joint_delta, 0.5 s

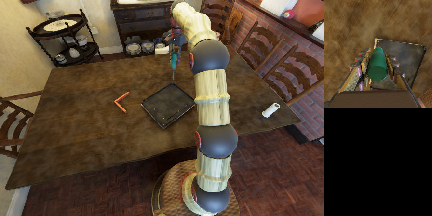R joints 6 33 11 53 0 82 46, 759 -73 1014, 1 -1 -100, -79 -61 0, 33. Torso joints 55. Base. Camera 50 174 1536, 56 -13 -82, -22 -97 0

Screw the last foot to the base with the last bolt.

R501419533587499462528467 B500500500
